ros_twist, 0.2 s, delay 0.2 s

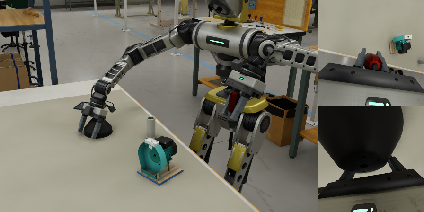R 562 -327 21, 49 6 -87, -13 99 0, 82. L 468 348 304, 46 -12 -88, -26 -97 -1, 30. Base. Camera 1278 920 724, -62 -68 -38, -74 67 1

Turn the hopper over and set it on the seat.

right_twist: {linear: {x: -0.110, y: -0.012, z: 0.004}, angular: {x: 0.00, y: 0.00, z: 0.00}}
right_gripper: {position: 0.082}
left_twist: {linear: {x: 0.000, y: 0.000, z: 0.000}, angular: {x: 0.00, y: 0.00, z: 0.00}}
left_gripper: {position: 0.000}
cmd_vel: {linear: {x: 0.000, y: 0.000}, angular: {z: 0.00}}
